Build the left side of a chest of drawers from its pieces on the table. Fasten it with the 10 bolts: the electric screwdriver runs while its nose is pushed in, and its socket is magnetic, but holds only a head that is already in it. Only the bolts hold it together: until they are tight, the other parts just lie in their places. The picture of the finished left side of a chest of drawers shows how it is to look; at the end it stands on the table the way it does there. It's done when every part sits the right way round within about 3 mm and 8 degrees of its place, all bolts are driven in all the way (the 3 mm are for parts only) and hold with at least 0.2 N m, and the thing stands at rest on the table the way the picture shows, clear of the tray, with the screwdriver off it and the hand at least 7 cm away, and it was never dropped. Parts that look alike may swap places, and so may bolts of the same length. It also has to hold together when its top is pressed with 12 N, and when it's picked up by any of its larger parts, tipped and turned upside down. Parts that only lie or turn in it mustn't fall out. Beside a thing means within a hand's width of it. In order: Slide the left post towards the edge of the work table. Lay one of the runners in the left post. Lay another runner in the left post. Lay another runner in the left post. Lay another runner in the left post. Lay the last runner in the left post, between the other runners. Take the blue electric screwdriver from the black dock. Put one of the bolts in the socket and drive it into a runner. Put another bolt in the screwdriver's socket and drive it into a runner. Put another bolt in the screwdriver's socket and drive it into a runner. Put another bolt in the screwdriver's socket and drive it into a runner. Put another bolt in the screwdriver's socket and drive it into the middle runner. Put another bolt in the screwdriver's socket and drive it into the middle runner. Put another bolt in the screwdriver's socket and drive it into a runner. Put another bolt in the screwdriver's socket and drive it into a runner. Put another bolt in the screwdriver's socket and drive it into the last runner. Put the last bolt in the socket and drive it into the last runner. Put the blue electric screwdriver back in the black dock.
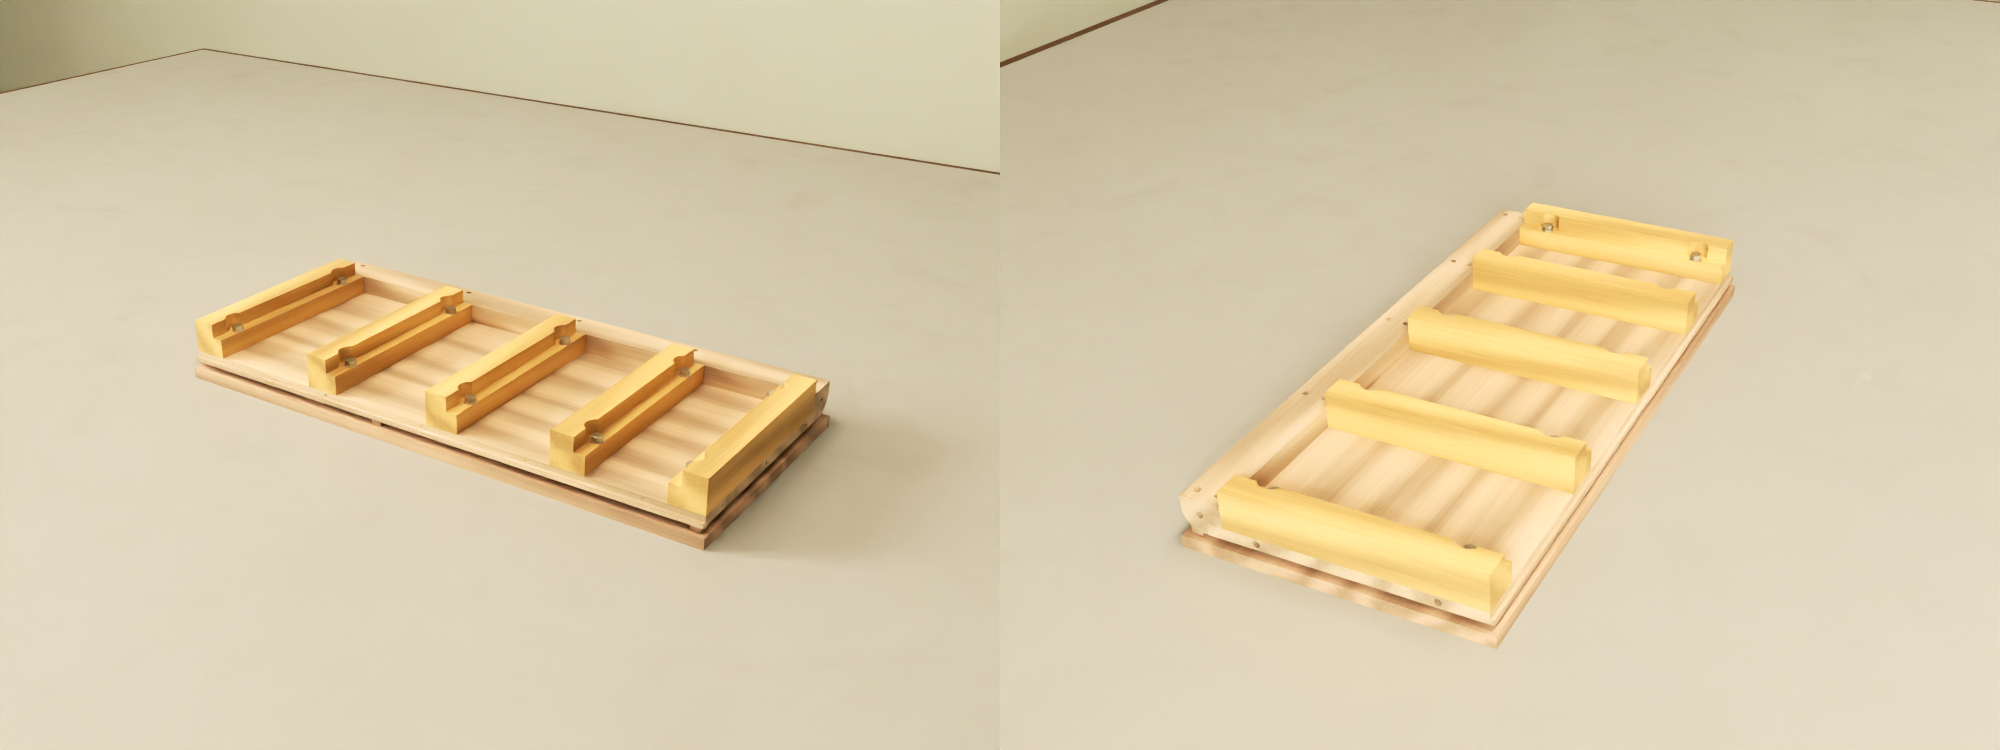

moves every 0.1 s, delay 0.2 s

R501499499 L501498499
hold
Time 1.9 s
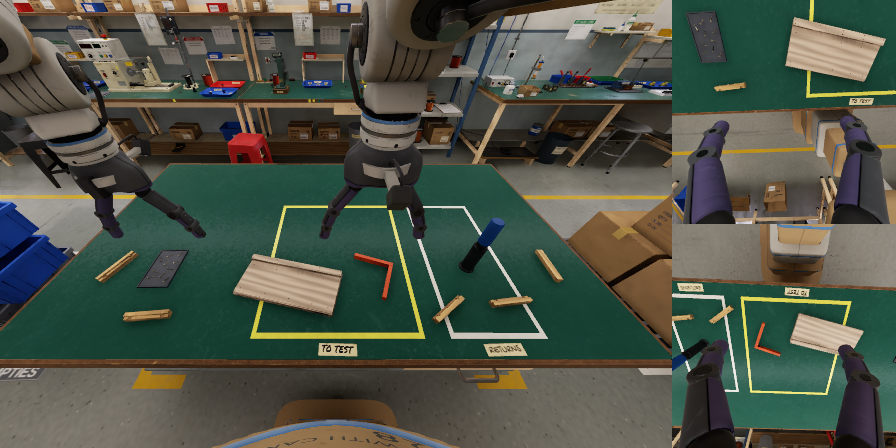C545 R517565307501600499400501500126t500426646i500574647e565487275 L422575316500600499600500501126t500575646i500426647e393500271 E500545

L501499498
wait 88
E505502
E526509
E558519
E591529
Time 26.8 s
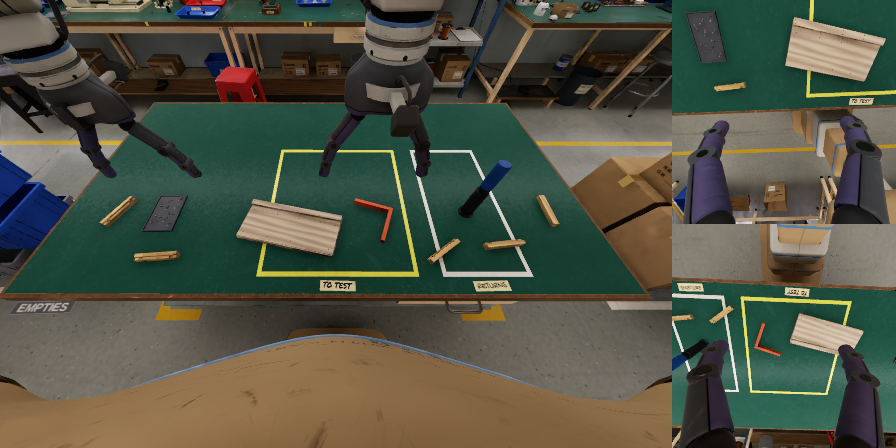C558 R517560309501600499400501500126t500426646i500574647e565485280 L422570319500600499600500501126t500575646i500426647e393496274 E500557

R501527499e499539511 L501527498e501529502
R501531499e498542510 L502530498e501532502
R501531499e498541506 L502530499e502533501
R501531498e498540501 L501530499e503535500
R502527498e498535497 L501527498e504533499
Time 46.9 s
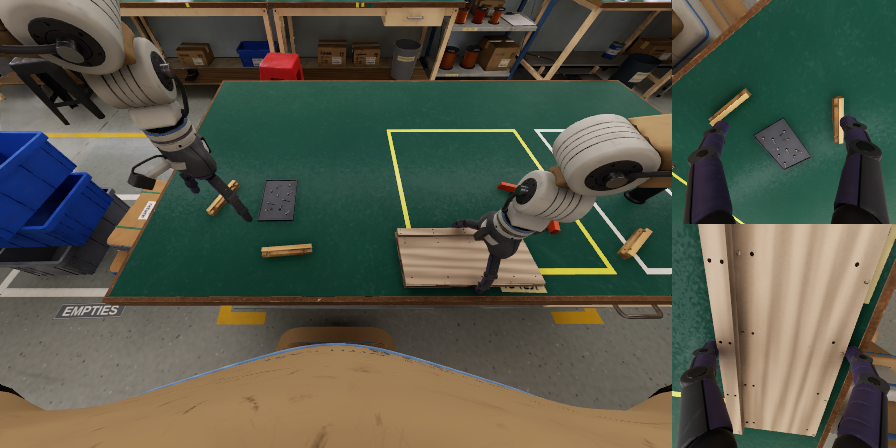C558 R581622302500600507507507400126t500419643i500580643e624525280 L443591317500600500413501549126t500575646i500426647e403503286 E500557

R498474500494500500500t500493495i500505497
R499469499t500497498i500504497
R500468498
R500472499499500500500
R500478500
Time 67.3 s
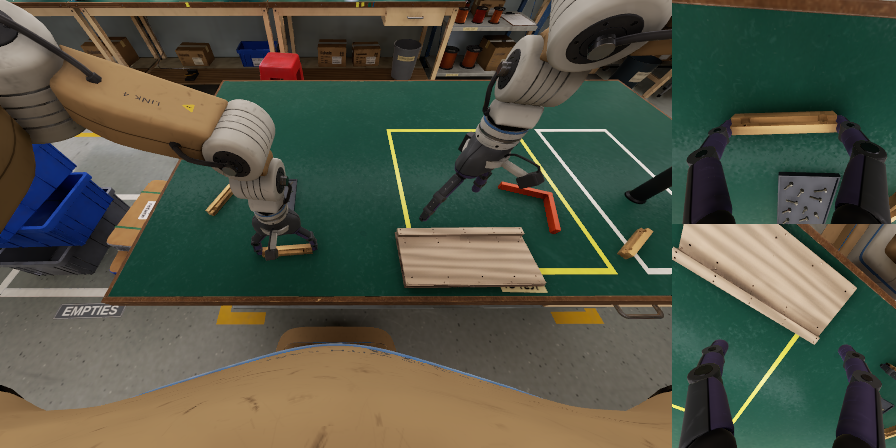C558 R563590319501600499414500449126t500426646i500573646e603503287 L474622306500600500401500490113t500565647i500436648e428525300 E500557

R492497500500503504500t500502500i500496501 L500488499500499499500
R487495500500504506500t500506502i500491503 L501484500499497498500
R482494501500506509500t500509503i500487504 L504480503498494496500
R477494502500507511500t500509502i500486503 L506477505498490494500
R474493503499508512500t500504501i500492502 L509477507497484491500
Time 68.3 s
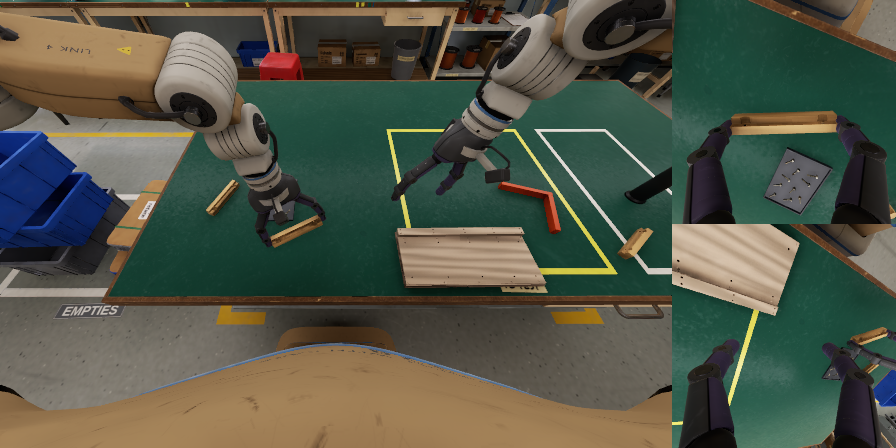C558 R543586321468595499410470470099t500439649i500554650e608510287 L483605312524597494416518449113t500565647i500436648e417521298 E500557

R473493504497508513500t500505499i500495499 L515486511490475487500
R474493503497508514500t500507499i500493499 L515485511489475488500
R474492502496508514500t500506499i500494499 L516484512488475487500
R474492502495507514500t500508499i500492498e500513504 L517485511488476487500
R474494503496506513500t500507499i500493498 L515486510488477488500
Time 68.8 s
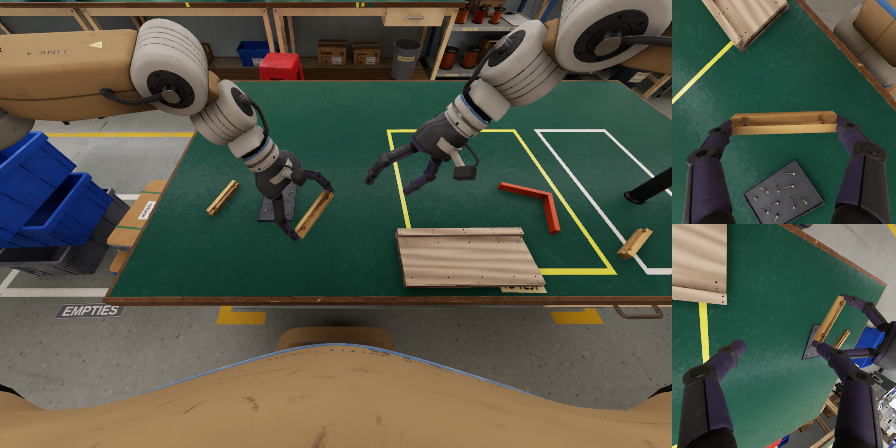C558 R528582324446584500417447486080t500449647i500545648e610517289 L493597319550587493455519413113t500565647i500436648e409528297 E500557

R474496503496506512500t500510499i500490498 L514486509488478488500
R475500502496505510500t500509499i500491499 L513488509489481489500
R476504501497503507500t500510499i500490499 L511490508491485491500
R478508501499502505500t500510499i500490499 L508493505493489493500
R481512500t500510499i500489498 L505495502496493495500
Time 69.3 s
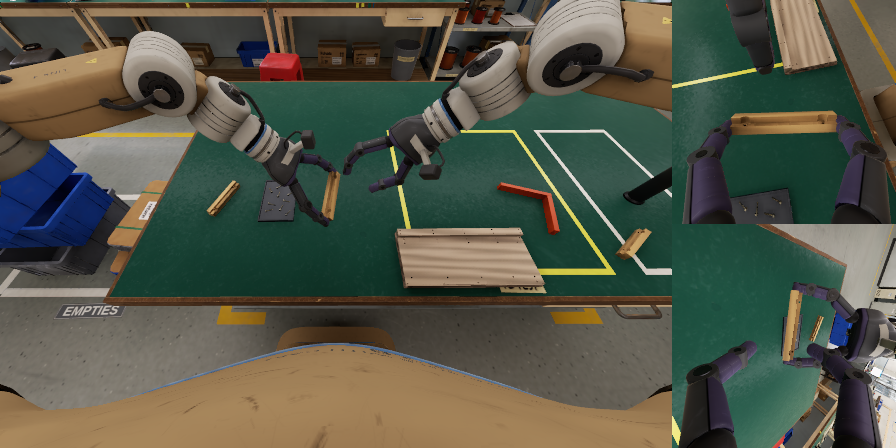C558 R514582326431573499428431498053t500463646i500532646e607525292 L501591325567574498493504400113t500565647i500436648e406536296 E500557

R484513500500501501500t500510499i500489498 L502497500498496498500
R486512499t500498501i500506502
R490508499 L500498499
R494505499
R497502499i500504500
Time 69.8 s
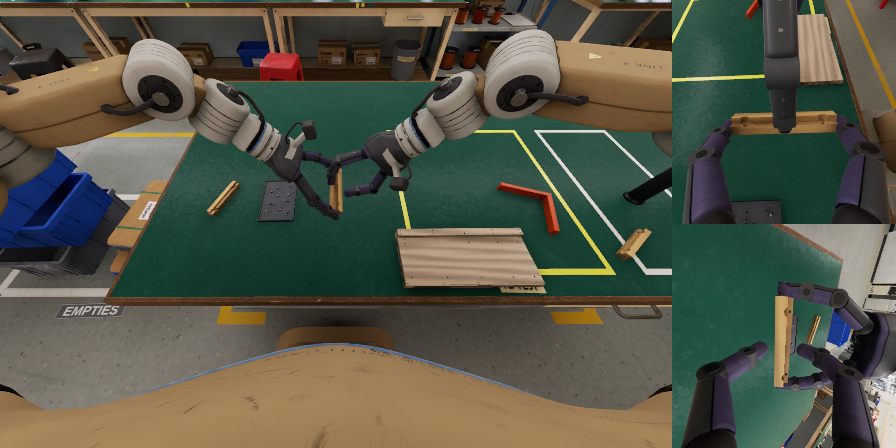C558 R505589326429571499429429500042t500469646i500528646e602531296 L502590326570571500501499400113t500565647i500436648e405538296 E500557

hold
hold
hold
R500499499
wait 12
Rt500502500i500498500
Rt500505500i500495500
R500499499501501500500t500507500i500493500
Rt500502500i500498500
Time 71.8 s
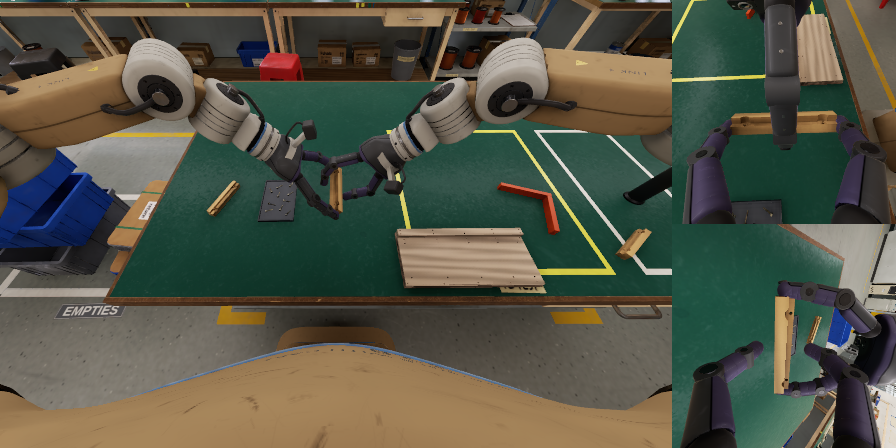C558 R504590326429571500429429500044t500469646i500530646e601531296 L502590326570571500501500400113t500565647i500436648e405538296 E500557

Rt500505499i500492499
Rt500509498i500487497
Rt500510497i500485496
Rt500509498i500488497
Rt500507499i500491498
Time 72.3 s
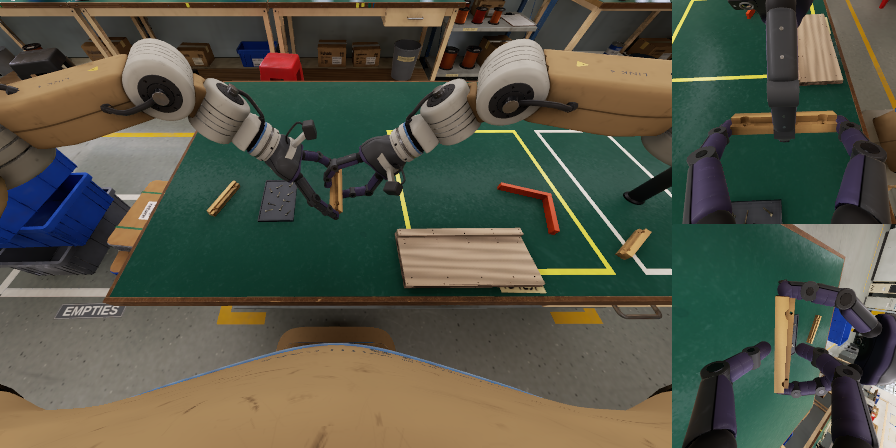C558 R504590326429571501429429500019t500481644i500516644e601531296 L502590326570571500501500400113t500565647i500436648e405538296 E500557

hold
Rt500505499
Rt500506498i500492497
Rt500507498i500490497
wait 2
R500499499t500507498i500489496
Rt500508498
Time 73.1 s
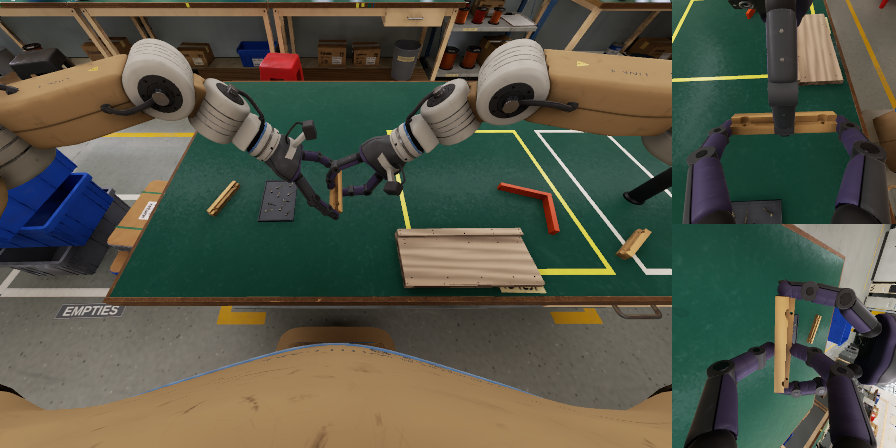C558 R504590326429571501429429500014t500484645i500514645e601531296 L502590326570571500501500400113t500565647i500436648e405538296 E500557

hold
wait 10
Lt500489502i500517503
Lt500497501i500504501
Lt500502500i500498500
Lt500504500i500497500
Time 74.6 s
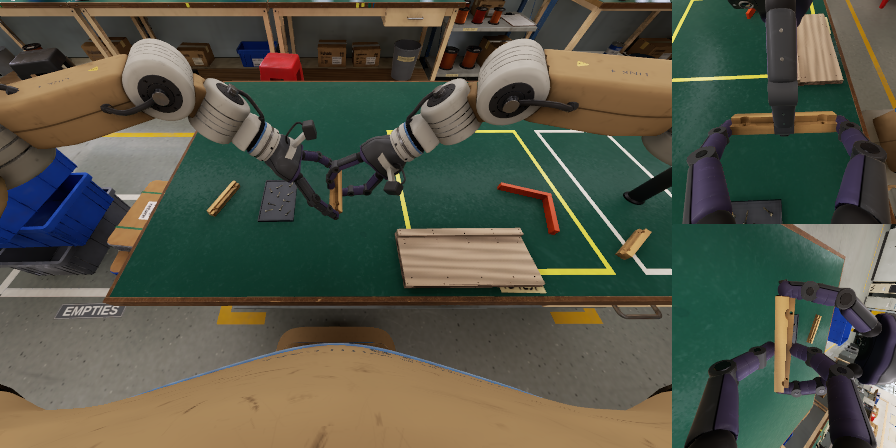C558 R505590326429571501429429500014t500484645i500514645e601531296 L502590326570571500501500400113t500565647i500435648e405538296 E500557

Rt500508497 Lt500507500i500495500
Lt500507500i500494500
Lt500504499
Li500498499
hold
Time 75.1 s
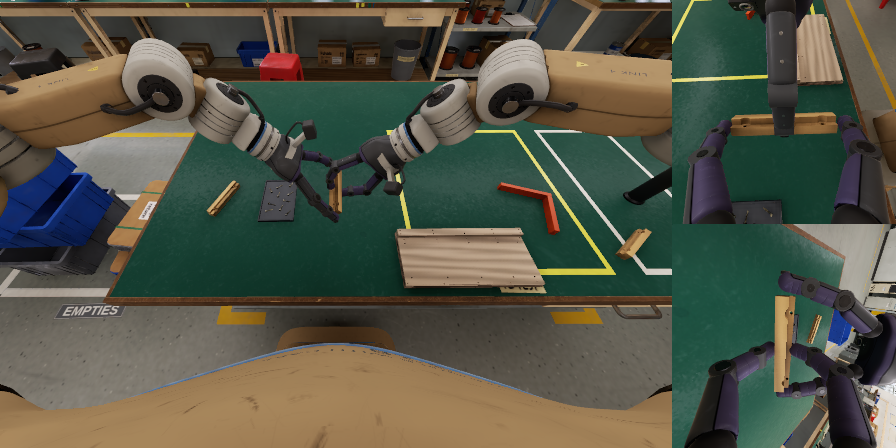C558 R504590326429571501429429500014t500484645i500514645e601531296 L502590326570571500501500400126t500574647i500428647e405538296 E500557

hold
Li500499500
Li500499500
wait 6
Ri500490497
hold
Rt500509497i500489496
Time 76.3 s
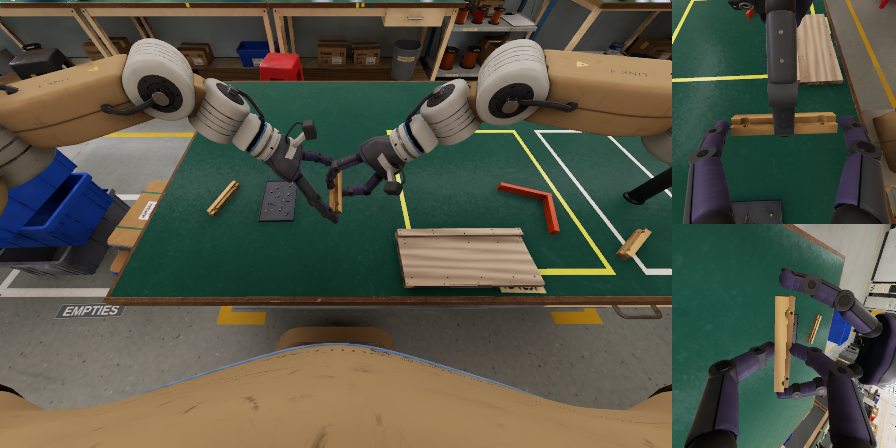C558 R504590326429571501429429500014t500484645i500514645e601531296 L502590326570571500501500400126t500574646i500426647e405538296 E500557

Ri500488496
hold
hold
Ri500487495
hold
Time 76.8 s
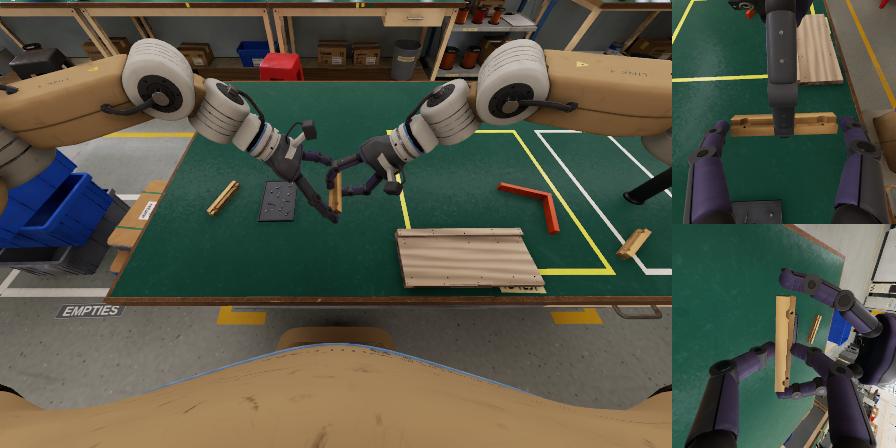C558 R504590326429571501429429500014t500484645i500515646e601531296 L502590326570571500501500400126t500574646i500426647e405538296 E500557

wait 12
R501498499 L499497498
R502497499 L496494498
R504495499 L491490498
R506493498501499500500 L486487499502502500500e490489496
R508492497504496499500e505492497 L481485500505505501500
R510493496506492498500 L477485502507508503500
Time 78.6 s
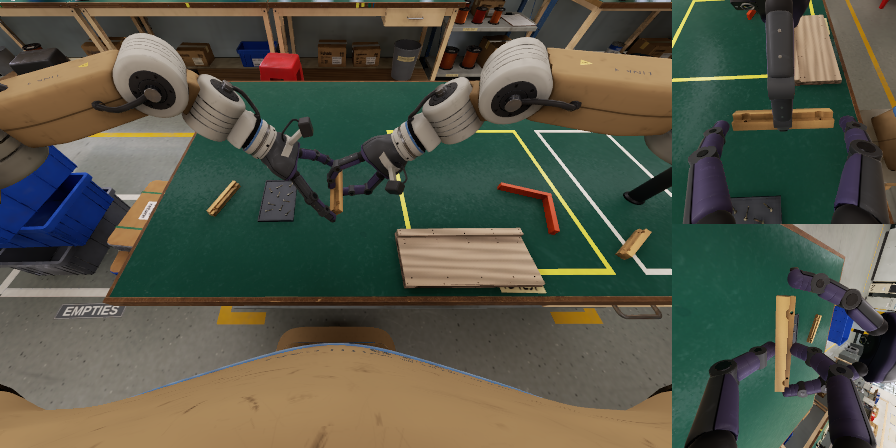C558 R506589326429571501429429499014t500484645i500515646e603531295 L499587326570571500500500400126t500574646i500426647e402535294 E500557

R512495495509488497500 L475487503511512504500
R512498493512484496500 L477494504514516505500
R512501492515481494500 L478499504516520507500
R511503491516478494500 L479502506518523508500e504482500
R510505490517476494500 L480504506519524508500
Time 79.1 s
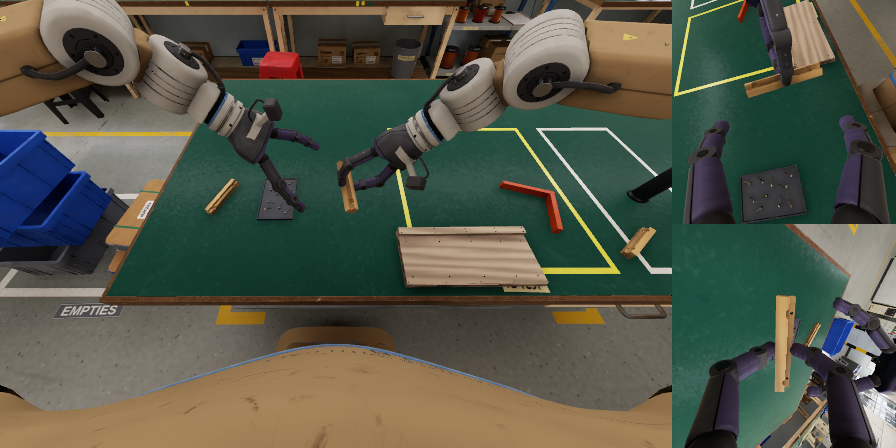C558 R512585324433574499429435473014t500484645i500515646e605523293 L487580328566575500478519404126t500574646i500426647e398526291 E500557

R510505490517475493500 L480505506518525507500
R511506489517474493500 L480506505517525507500
R510505489516474494500 L479505505517525507500
R510505489515474494500 L479505506516526508500
R511505490515474494500 L480505506515526508500
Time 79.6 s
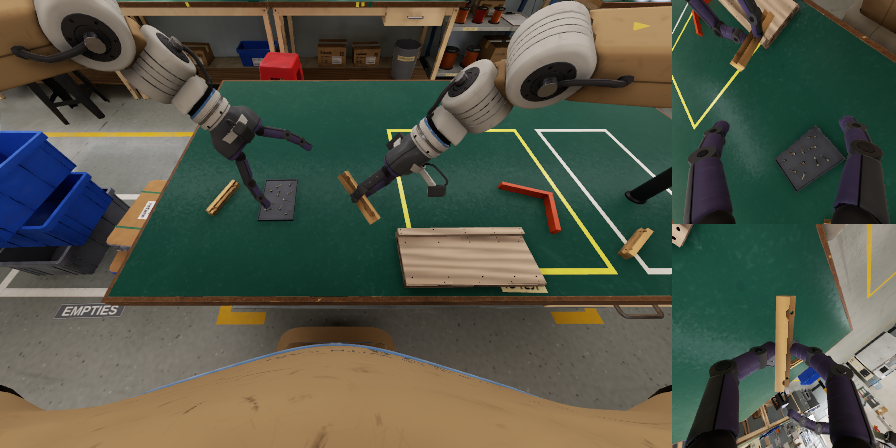C558 R518590319444583495447459426014t500484645i500515646e604518292 L475585331555584499436541435126t500574646i500426647e399520291 E500557

R511505490514474494500 L480505506515526507500e509486501
R510505490514474494500 L480504505514527507500
R510505490513473494500 L480504505514527507500
R510506489512472494500 L480505506513528507500
R510505489512473494500e491489499 L480505506512528507500
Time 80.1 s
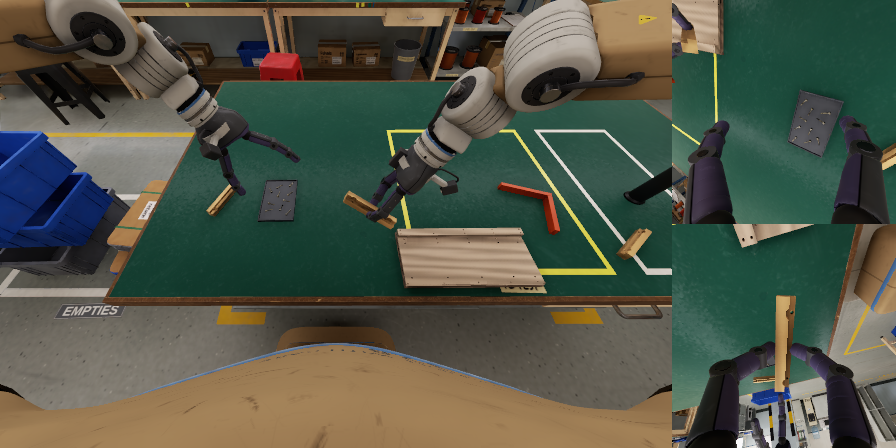C558 R523594314456590494488487402014t500484645i500515646e601512292 L463589335543590499410543487126t500574646i500426647e401514290 E500557

R510505490512472494500 L479505506511528507500
R511505490511472494500 L479505506510529507500
R510505490510472494500 L479505505510529507500
R510505490509472494500e489490499 L479505505510529507500
R511505489509471494500 L479505505508529507500e509503505
